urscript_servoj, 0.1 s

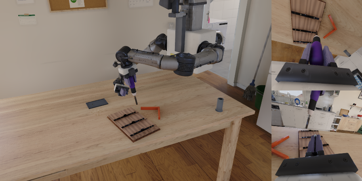R joints 38 45 -60 101 -16 23 51, 525 -96 138, 36 93 7, 87 -36 34, 2. L joints 95 17 -86 77 103 -102 -27, 559 48 278, -20 0 -98, -98 -1 20, 34. Torso joints 441. Base. Camera 1193 999 763, -52 -74 -43, -81 59 -4
servoj([0.6620, 0.7825, -1.0455, 1.7659, -0.2822, 0.3957, 0.8827]) # right
rq_move(250) # right
servoj([1.6514, 0.2940, -1.4997, 1.3392, 1.8037, -1.7804, -0.4793]) # left
rq_move(163) # left
set_torso([0.441])
set_base([0.000, 0.000, 0.0000])

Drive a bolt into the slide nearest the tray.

servoj([0.7121, 0.8088, -1.1147, 1.7830, -0.2271, 0.3735, 1.0146]) # right
rq_move(255) # right
servoj([1.7268, 0.2627, -1.4769, 1.4049, 1.8035, -1.7671, -0.3823]) # left
rq_move(251) # left
